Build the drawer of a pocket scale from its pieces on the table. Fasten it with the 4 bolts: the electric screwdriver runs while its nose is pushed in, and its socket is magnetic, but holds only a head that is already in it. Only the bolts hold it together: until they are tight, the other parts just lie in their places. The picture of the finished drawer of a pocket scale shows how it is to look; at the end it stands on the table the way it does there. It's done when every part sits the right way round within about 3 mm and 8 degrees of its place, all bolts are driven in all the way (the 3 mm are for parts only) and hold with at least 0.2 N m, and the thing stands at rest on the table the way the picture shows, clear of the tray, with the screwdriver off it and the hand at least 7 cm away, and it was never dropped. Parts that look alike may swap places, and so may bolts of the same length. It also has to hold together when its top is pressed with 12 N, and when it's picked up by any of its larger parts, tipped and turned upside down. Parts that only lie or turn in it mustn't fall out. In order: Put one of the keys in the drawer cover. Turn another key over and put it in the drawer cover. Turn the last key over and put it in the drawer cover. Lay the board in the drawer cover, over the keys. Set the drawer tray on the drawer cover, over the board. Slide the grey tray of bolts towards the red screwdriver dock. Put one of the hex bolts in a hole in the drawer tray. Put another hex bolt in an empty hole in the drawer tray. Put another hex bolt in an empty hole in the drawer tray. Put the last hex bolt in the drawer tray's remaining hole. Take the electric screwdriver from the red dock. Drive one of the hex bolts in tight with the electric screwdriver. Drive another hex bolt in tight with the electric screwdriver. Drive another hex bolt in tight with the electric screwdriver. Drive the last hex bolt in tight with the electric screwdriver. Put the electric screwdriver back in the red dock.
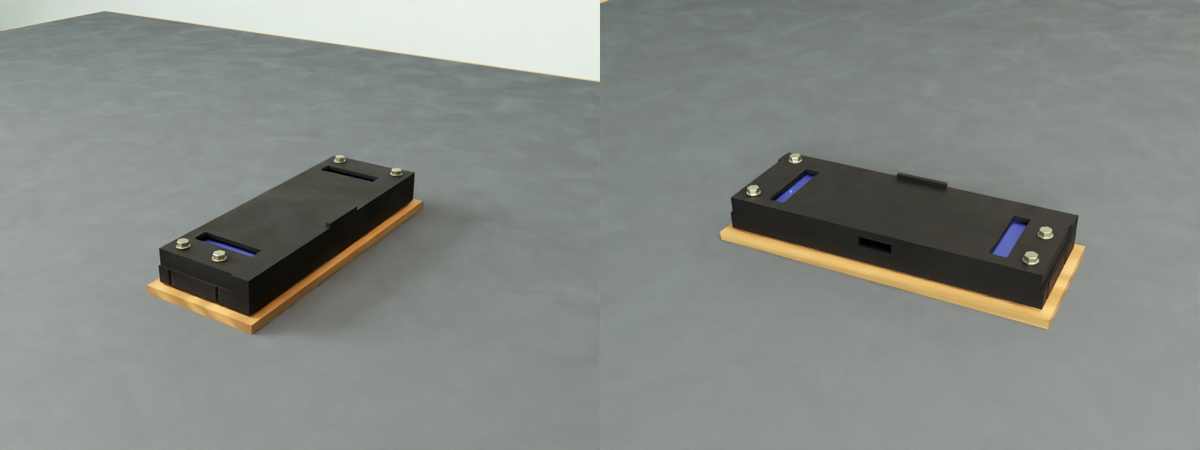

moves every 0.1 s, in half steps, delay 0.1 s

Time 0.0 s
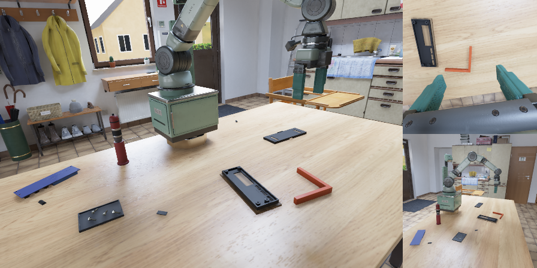C522 R575540415500600500582500557094e516445459

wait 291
R498502499
R483510488502504501500
R467518473502508501460
R448528457505514503460
R436534448505516503460
R426538442507518502460
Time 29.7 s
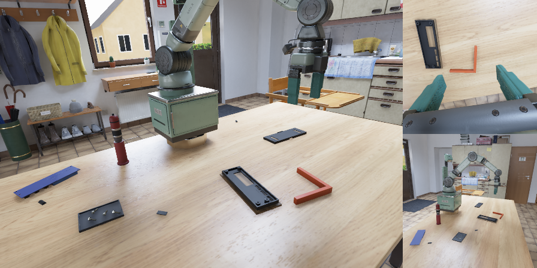C522 R569544410499600502585500552090e515446455

R424540442507520502466
R423540447507518504500
R419540448507518504500
R418540450507518502500
R416540452507520502500
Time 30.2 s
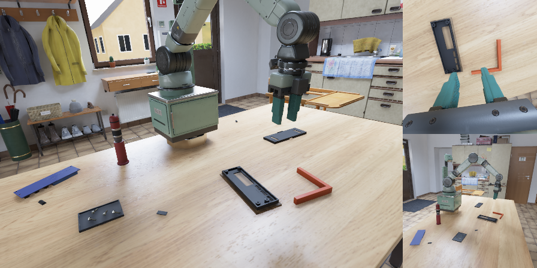C522 R550554395496600508593500538041e510451444

R416540459507520502500
R414540461507520502500
R415540465507518502500
R411542466506518501500
R410542470508518500500
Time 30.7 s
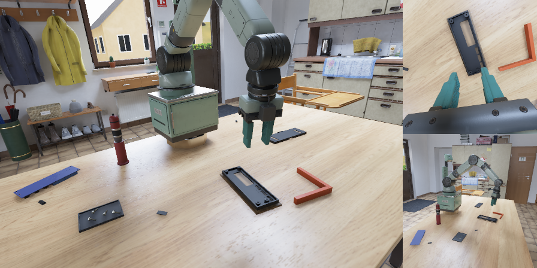C522 R528565384496599515598500521041e502457433

R409540475509520502500
R410540478509520502500
R409540481506520501500
R408542485506520501500
R411542489508520500500
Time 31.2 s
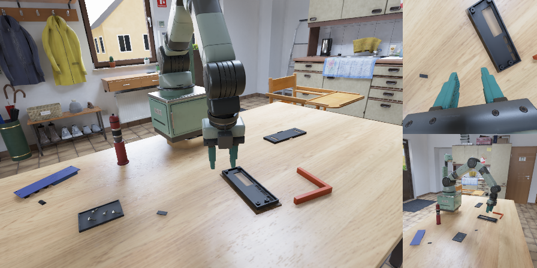C522 R505575377499597523600500504041e492464423

R407542492508520500500
R410540495508518498500
R405542500508520498500
R406544502508520498500
R415548504506518499500
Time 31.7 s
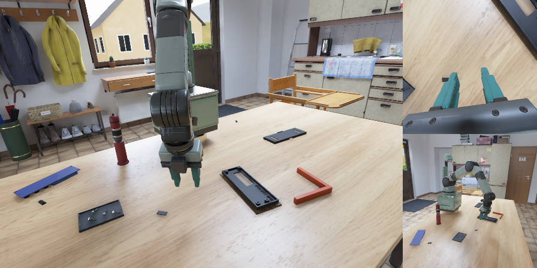C522 R481586375504595530599500486041e479472415

R427554503504514499500
R451554502504510499500
R475544500
R488534501
R496524501
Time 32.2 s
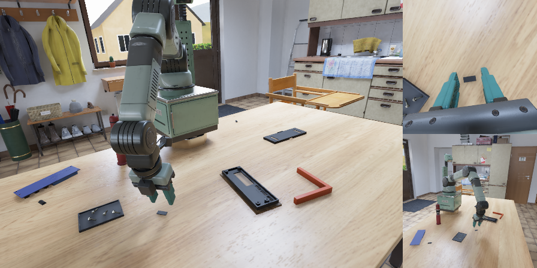C522 R465599375509594533597500475041e468483410

R500518500500502502500
R500512498
R500506498500500500500
R500504500
hold
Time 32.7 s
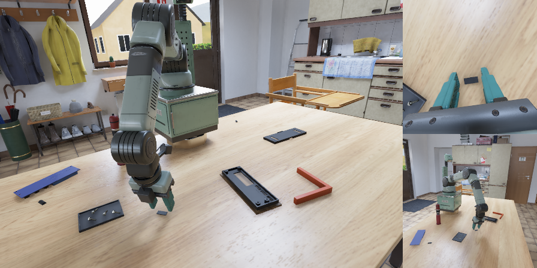C522 R465603375509594533597500474041e468487408

hold
hold
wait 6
R500504500500500500497
R500510500
R500512500500502500497
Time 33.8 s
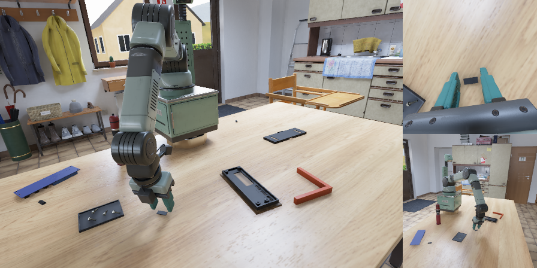C522 R465604375509594533597500474038e468487408

R500510500
R500506500
R498504500
R498504500
R500502500500500500497
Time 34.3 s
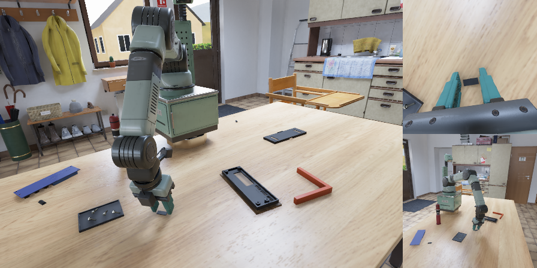C522 R465606375509594533596500474035e468489408

hold
R500500500500500500497
hold
R500500500500500500497
hold
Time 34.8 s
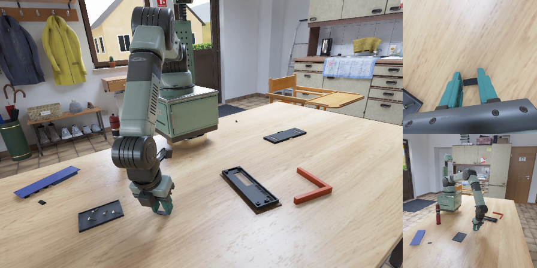C522 R464606375509594533596500474028e468489408

R500500500500500500497
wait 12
R500498500
R502480501500498500500
R506460501500494500500
R521454501499482502500
R534462504501470504500
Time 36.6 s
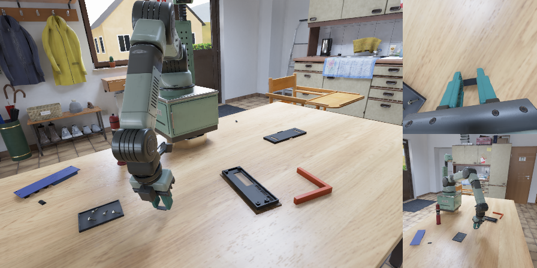C522 R465601375508594533597500477027e468485409

R550474504501456504500
R559486506501446504500
R568494508499440504500
R571496505499436506500
R571494503499436506500
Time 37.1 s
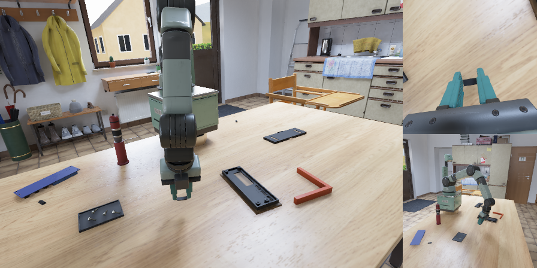C522 R480596377489594532598504521027e482480412

R575494504497434505500
R571492503497436505500
R573494503497436505500
R572494501497436505500
R577494502495434503500
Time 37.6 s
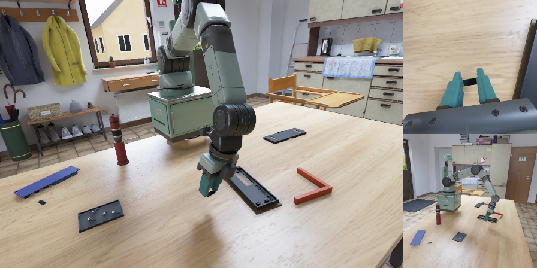C522 R498594378470594518570509571027e499478418

R577494502495434503500
R574496501495436503500
R577496502494436501500
R576494500494438501500
R580494499494436499500
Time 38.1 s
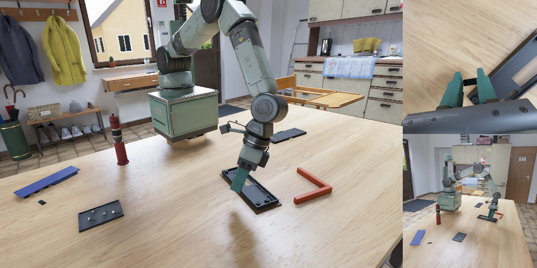C522 R518593379464593493519514597027e514475427

R576494500494436499500
R570498500496442499500
R558504500496452501500
R541518500496466499500
R527530502498478499500
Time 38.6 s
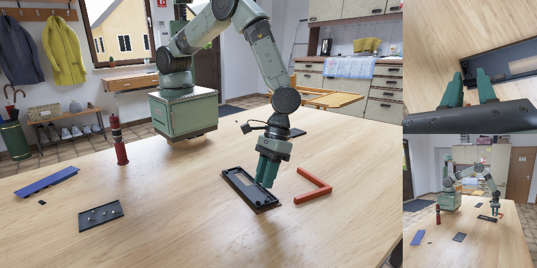C522 R536593380473592473469518593027e522473435

R512532499500488500500
R506524501500494500500
R502516500
R500510500
R500506500
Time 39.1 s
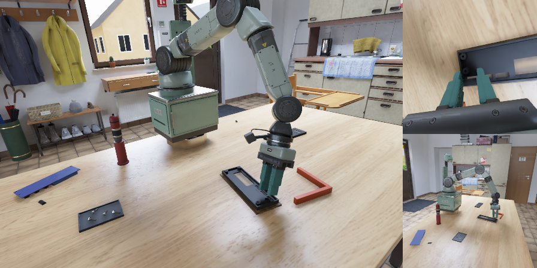C522 R538599380476592470462519591027e525478435

R500506500
hold
hold
hold
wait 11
R498506500
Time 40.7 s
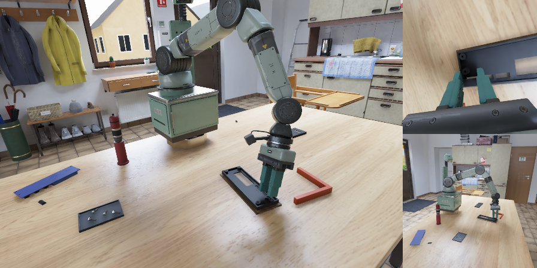C522 R538600380476592471462519591027e526479435

R498510500
R498512500
R500508498
R500506498
R500504500
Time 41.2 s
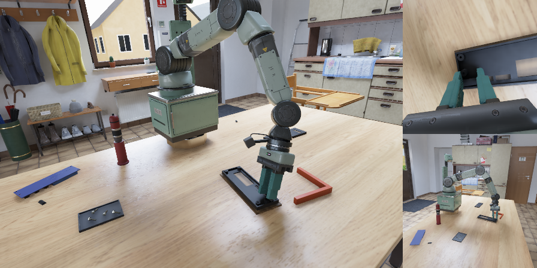C522 R538602380476592471462519591027e526480434

hold
R500502500
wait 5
R500500500500500500504
hold
hold
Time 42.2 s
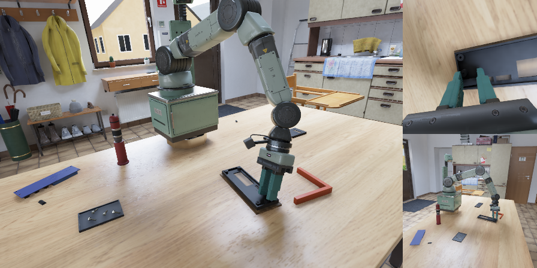C522 R538603379476592471462519591027e526481434

hold
hold
R501500498
R501500496
hold
hold
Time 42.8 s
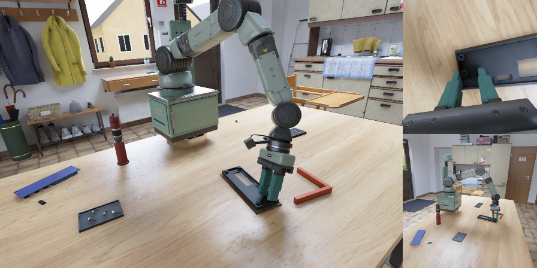C522 R538603379476592470462519591031e526481434

hold
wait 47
R500488500
R500466502
R509450518500502502500
R520450547499504506500
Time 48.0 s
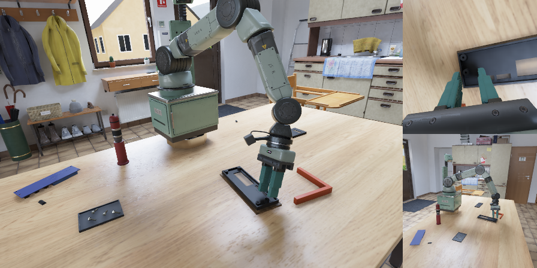C522 R538599379476592470463519591031e525479434

R528466573500506510510
R531484587499506513500
R535494594499508515500
R536498596501508514500
R535500592501508514500
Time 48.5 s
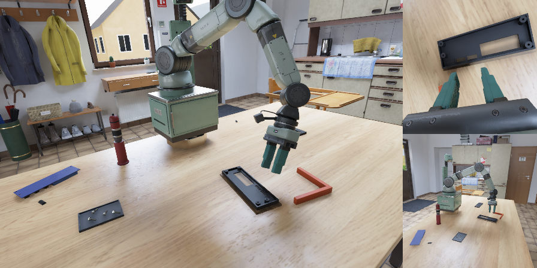C522 R545592400465589471466516593041e533472447

R533500595501508514500
R533500595501508514500
R532500597501508514500
R530500598502510516500
R528498600500510516500
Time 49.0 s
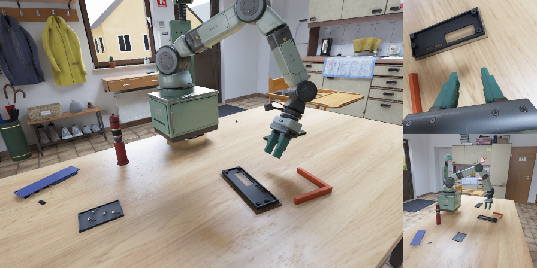C522 R553592425452584475471512595041e542474461

R526498599500510516500
R523500602502510516500
R518502601502512516500
R517500603502512516500
R514500601502510518500
